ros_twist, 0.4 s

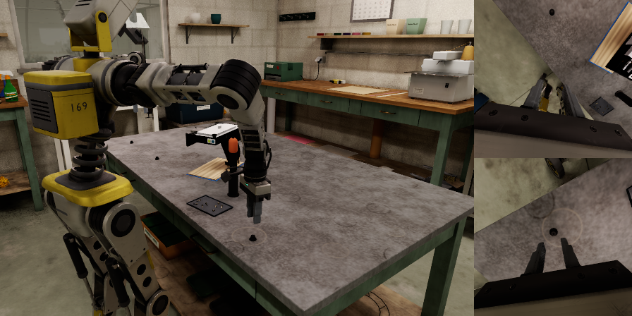R 226 -441 841, 0 0 -100, 50 86 0, 31. L 400 260 1053, 0 0 -100, 34 -94 0, 38. Base. Camera -549 -944 1336, 76 56 -32, 59 -81 0

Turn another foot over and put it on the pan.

right_twist: {linear: {x: 0.001, y: 0.003, z: -0.054}, angular: {x: 0.00, y: 0.00, z: 0.00}}
right_gripper: {position: 0.031}
left_twist: {linear: {x: 0.000, y: 0.000, z: 0.000}, angular: {x: 0.00, y: 0.00, z: 0.00}}
left_gripper: {position: 0.038}
cmd_vel: {linear: {x: 0.000, y: 0.000}, angular: {z: 0.000}}
